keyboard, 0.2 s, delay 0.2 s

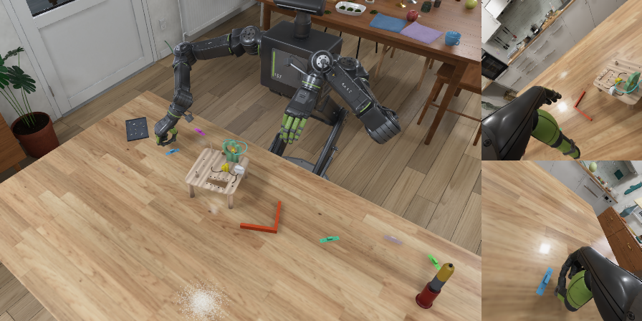R -334 1099 1181, 1 100 0, -87 1 -50, 0, tips 18 39 103, 20 51 104, 6 43 71, -10 40 63, -21 40 57. L 155 795 927, 0 100 0, 60 0 80, 96, tips 15 12 123, 21 -106 124, 4 -106 125, -13 -107 122, -28 -104 102. Base. Camera 1890, -1 71 70, 100 2 0

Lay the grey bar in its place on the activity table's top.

R> z2 middle 0 0 1
